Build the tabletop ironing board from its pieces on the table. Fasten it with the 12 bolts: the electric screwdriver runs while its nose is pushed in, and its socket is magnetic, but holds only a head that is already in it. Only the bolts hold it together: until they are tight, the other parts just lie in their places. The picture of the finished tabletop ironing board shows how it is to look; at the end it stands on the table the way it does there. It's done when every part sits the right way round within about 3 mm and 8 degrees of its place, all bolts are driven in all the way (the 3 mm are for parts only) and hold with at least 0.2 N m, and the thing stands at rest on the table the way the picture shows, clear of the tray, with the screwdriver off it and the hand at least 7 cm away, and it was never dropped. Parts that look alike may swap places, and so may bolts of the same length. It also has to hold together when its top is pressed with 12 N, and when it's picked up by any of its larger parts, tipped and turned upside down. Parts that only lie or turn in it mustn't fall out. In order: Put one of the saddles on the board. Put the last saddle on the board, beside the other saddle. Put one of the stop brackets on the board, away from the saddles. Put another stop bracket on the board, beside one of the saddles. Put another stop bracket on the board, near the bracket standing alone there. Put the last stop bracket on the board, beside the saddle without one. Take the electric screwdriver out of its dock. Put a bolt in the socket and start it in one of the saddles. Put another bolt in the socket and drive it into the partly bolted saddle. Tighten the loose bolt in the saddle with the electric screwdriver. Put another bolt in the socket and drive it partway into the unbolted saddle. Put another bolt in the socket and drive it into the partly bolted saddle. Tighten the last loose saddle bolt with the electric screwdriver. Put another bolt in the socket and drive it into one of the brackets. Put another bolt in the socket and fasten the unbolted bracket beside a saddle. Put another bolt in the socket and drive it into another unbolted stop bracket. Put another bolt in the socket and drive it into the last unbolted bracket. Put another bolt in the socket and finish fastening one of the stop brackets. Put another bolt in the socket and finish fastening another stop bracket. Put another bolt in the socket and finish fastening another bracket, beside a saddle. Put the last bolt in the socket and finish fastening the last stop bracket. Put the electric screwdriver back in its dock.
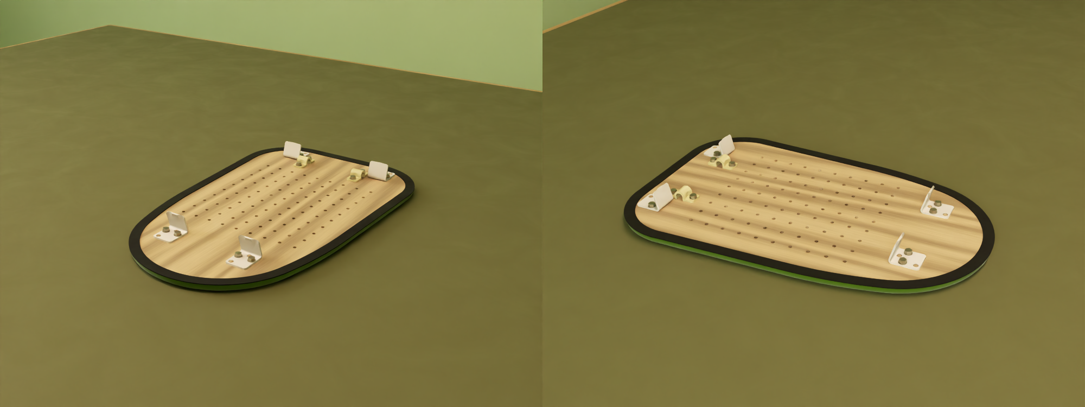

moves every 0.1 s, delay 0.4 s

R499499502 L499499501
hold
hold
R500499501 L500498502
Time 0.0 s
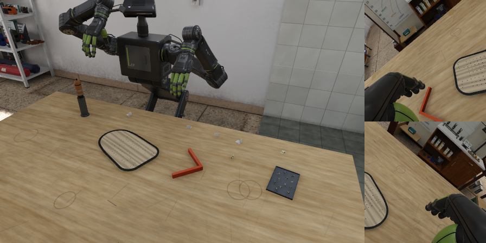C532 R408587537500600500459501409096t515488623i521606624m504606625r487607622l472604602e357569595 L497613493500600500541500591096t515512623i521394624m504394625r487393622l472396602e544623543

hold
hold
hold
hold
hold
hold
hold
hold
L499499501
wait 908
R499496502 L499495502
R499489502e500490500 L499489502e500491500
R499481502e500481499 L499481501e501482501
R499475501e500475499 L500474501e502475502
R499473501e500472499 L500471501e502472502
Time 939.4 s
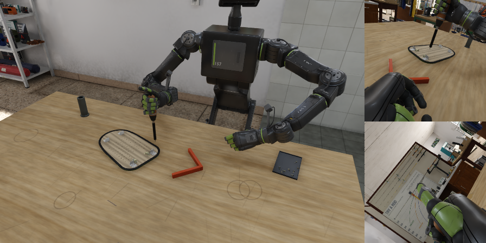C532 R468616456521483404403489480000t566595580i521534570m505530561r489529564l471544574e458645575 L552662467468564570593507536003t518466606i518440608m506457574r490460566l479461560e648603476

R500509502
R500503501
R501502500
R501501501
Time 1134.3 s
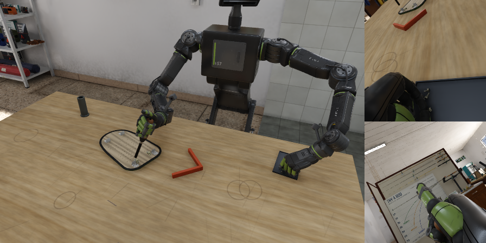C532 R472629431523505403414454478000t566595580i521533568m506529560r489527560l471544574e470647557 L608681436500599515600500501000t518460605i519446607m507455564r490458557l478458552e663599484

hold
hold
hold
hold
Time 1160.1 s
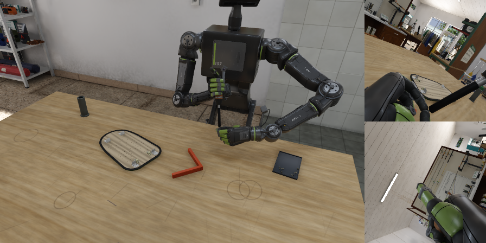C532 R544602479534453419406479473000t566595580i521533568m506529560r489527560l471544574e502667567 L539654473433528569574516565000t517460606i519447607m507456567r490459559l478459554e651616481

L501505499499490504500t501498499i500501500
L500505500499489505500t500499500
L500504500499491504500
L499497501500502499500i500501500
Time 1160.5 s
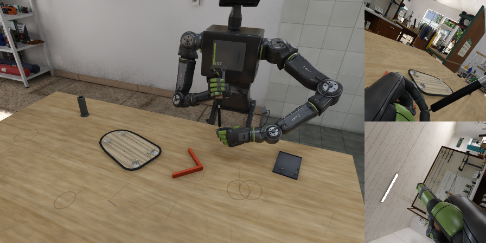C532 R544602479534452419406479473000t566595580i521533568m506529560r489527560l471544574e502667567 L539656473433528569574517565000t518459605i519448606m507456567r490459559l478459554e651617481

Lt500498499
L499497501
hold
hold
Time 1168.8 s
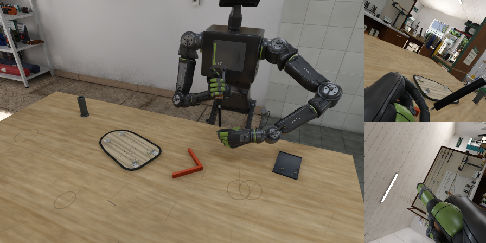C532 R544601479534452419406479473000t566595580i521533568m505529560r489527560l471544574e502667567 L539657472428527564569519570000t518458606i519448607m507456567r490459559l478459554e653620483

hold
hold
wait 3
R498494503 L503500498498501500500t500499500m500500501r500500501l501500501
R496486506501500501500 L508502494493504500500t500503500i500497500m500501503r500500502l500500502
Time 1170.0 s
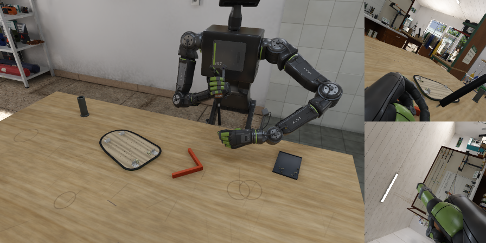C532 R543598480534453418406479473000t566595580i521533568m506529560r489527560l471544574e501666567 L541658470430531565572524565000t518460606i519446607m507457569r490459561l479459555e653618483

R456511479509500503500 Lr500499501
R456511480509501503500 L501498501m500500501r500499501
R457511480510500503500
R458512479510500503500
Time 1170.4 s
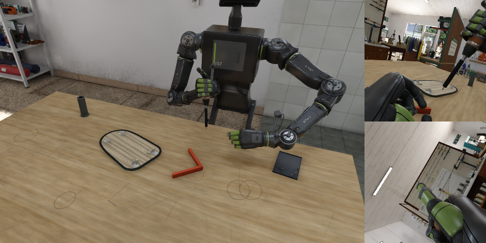C532 R525603472536464414407480470000t566595580i521533568m505529560r489527560l471544574e487663569 L552656464439548563579543544003t518466607i518440608m506456573r490461565l479461559e655614482

R457512479509500503500
R456512479509500502500
R456511480510500502500
R458512482510501503500
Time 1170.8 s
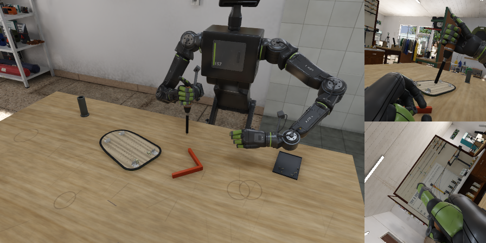C532 R507609463537477410408481467000t566595580i521533568m505529560r489527560l471544574e473657571 L553656464440549563579544542003t518466606i518440608m506456574r490460566l478461560e655614482

R461516483509500503500
R471520487507500502500
R485523493
R496520498502500501500
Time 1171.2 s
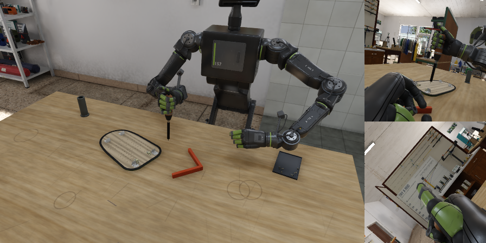C532 R488615454538490408408483464000t566595580i521533568m505529560r489527560l471544574e462648572 L553656464440549563579544542003t518466606i518440608m506456574r490460566l478461560e655614482

R500511500
R500505501
R500503501
R500501500
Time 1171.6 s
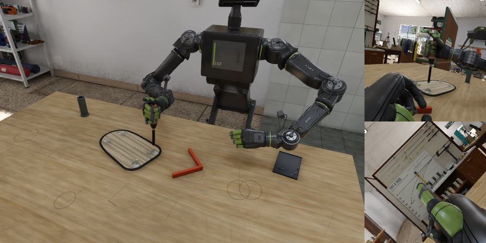C532 R477625449538498408409484462000t566595580i521533568m505529560r489527560l471544574e461647573 L553656464440549563579544542003t518466606i518440608m506456574r490460566l478461560e655614482

hold
R500499501
hold
hold
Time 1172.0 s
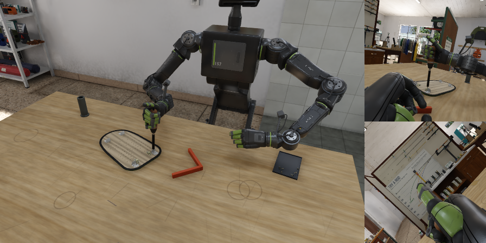C532 R477628449538499408409483462000t566595580i521533568m505529560r489527560l471544574e462648573 L553656464440549563579544542003t518466606i518440608m506456574r490460566l478461560e655614482

hold
hold
hold
hold
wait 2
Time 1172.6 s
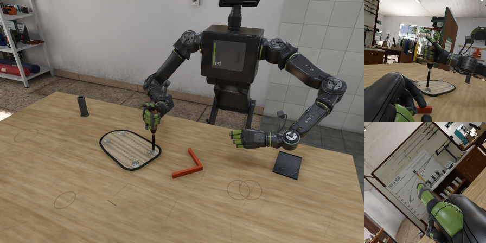C532 R477628449538499408409483462000t566595580i521533568m505529560r489527560l471544574e462648573 L553656464440549563579544542003t518466606i518440608m506456574r490460566l478461560e655614482

hold
hold
hold
hold
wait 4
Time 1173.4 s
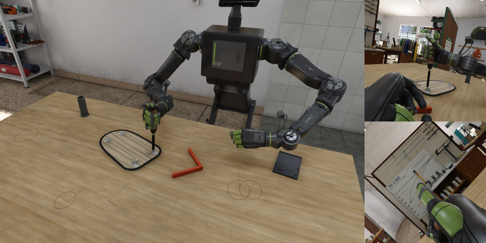C532 R477628449538499408409483462000t566595580i521533568m505529560r489527560l471544574e462648573 L553656464440549563579544542003t518466606i518440608m506456574r490460566l478461560e655614482

hold
hold
hold
hold
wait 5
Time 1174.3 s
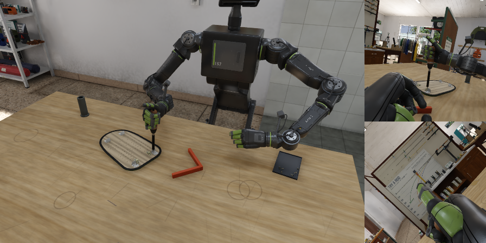C532 R477628449538499408409483462000t566595580i521533568m505529560r489527560l471544574e462648573 L553656464440549563579544542003t518466606i518440608m506456574r490460566l478461560e655614482

hold
hold
hold
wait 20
R501498501
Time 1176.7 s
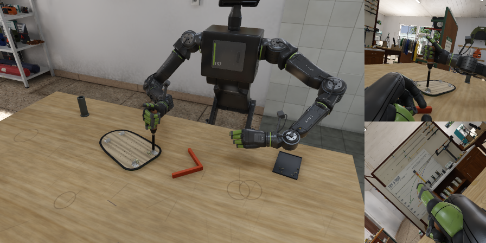C532 R477628449538499408409483462000t566595580i521533568m505529560r489527560l471544574e462648573 L553656464440549563579544542003t518466606i518440608m506456574r490460566l478461560e655614482

R501499501
R501502501
R499505502
R499506502
R499504502
hold
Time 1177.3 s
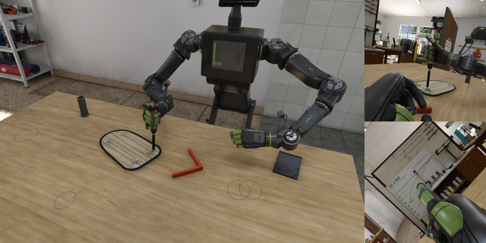C532 R478628449538499408409483462000t566595580i521533568m505529560r489527560l471544574e462648573 L553656464440549563579544542003t518466606i518440608m506456574r490460566l478461560e655614482

R500499501
hold
hold
hold
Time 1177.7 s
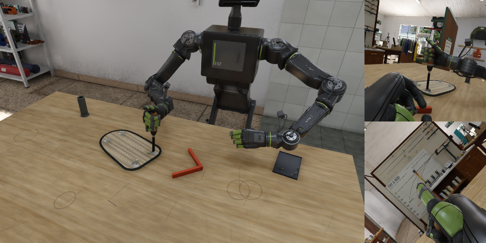C532 R477631449538499408409483462000t566595580i521533568m505529560r489527560l471544574e463650574 L553656464440549563579544542003t518466606i518440608m506456574r490460566l478461560e655614482

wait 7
R500500501
R500501500
hold
hold
hold
hold
hold
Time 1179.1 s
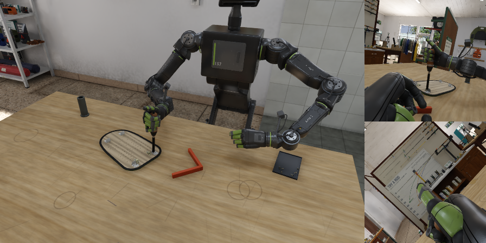C532 R477631449538499408409483462000t566595580i521533568m505529560r489527560l471544574e463650574 L553656464440549563579544542003t518466606i518440608m506456574r490460566l478461560e655614482

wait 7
R499500501
R499502502
R500503502
R500502502500500500500
hold
hold
hold
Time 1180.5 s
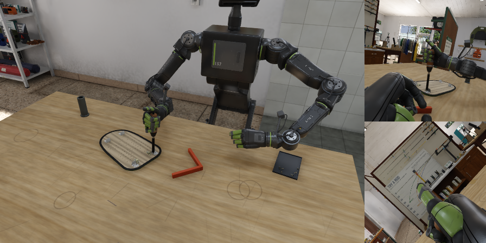C532 R477632449538499408409483462000t566595580i521533568m506529560r489527560l471544574e464650574 L553656464440549563579544542003t518466606i518440608m506456574r490460566l478461560e655614482

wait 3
R500500501
R500498501
R501496502
R501494502
R500492501
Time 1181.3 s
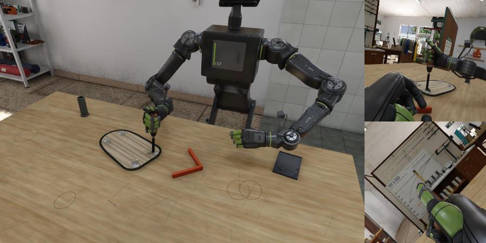C532 R477632449538499408409483462000t566595580i521533568m506529560r489527560l471544574e464650574 L553656464440549563579544542003t518466606i518440608m506456574r490460566l478461560e655614482

R500493501
R500495501
hold
hold
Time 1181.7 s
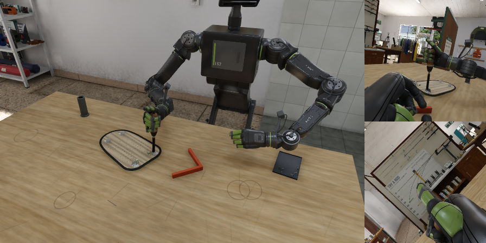C532 R478631449538499408409483462000t566595580i521533568m506529560r489527560l471544574e463650574 L553656464440549563579544542003t518466606i518440608m506456574r490460566l478461560e655614482

hold
hold
hold
hold
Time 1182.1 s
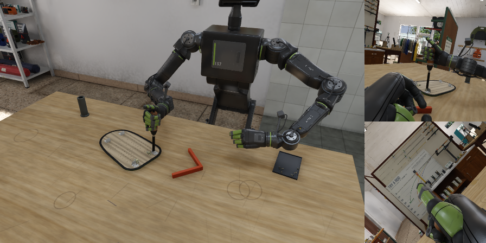C532 R477630449538498408409483463000t566595580i521533568m506529560r489527560l471544574e463649573 L553656464440549563579544542003t518466606i518440608m506456574r490460566l478461560e655614482

hold
hold
hold
hold
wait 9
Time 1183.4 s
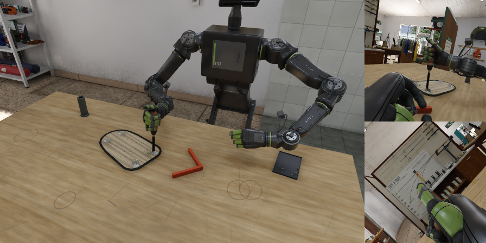C532 R478630449538498408409483463000t566595580i521533568m506529560r489527560l471544574e463649573 L553656464440549563579544542003t518466606i518440608m506456574r490460566l478461560e655614482

hold
hold
hold
hold
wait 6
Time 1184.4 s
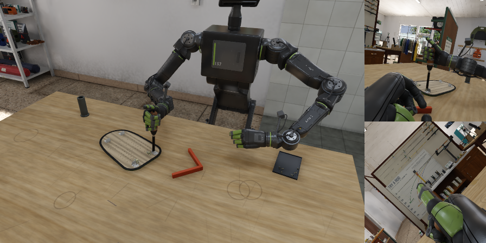C532 R478630449538498408409483463000t566595580i521533568m506529560r489527560l471544574e463649573 L553656464440549563579544542003t518466606i518440608m506456574r490460566l478461560e655614482

hold
hold
hold
hold
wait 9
